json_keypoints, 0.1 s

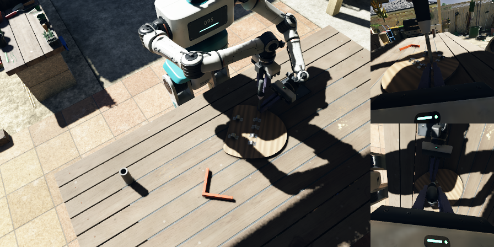R 439 83 223, -1 0 -100, 100 -1 -1, 31. L 438 91 50, 0 -97 -25, -100 0 0, 8. Base. Camera 1113 -584 1287, -54 21 -81, 51 85 -12
{"right": {"points": [439.4, 82.8, 343.1, 413.0, 83.2, 223.3, 464.5, 82.7, 223.0]}, "left": {"points": [438.6, 207.2, 79.3, 423.8, 91.0, 49.8, 452.3, 90.9, 49.8]}, "base": [0.0, 0.0, 0.000]}

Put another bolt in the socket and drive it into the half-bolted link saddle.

{"right": {"points": [439.2, 83.0, 344.2, 417.7, 83.2, 224.3, 459.5, 82.8, 224.1]}, "left": {"points": [438.1, 214.3, 81.2, 423.0, 98.0, 51.8, 452.2, 97.9, 51.8]}, "base": [-0.1, 0.0, 0.000]}
